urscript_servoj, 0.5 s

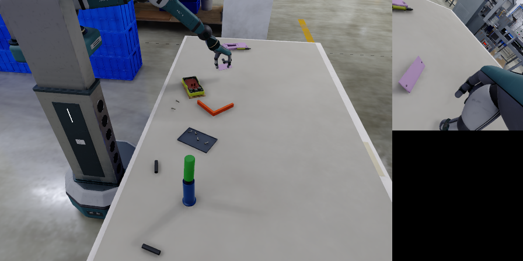R joints 71 74 57 11 3, 320 -694 832, 3 1 -100, 29 -96 0, 31, tips 15 15 124, 15 78 126, 6 44 74. Torso joints 710. Base. Camera -1062 -728 1551, 74 10 -66, 13 -99 0
servoj([1.2358, 1.2990, 1.0034, 0.1911, 0.0525])
rq_move(173)
set_thumb([0.015, 0.015, 0.124])
set_index([0.015, 0.078, 0.126])
set_middle([0.006, 0.044, 0.074])
set_torso([0.710])
set_base([0.000, 0.000, 0.0000])

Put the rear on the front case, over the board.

rq_move(174)
set_thumb([0.015, 0.015, 0.125])
set_base([0.156, 0.000, 0.0000])
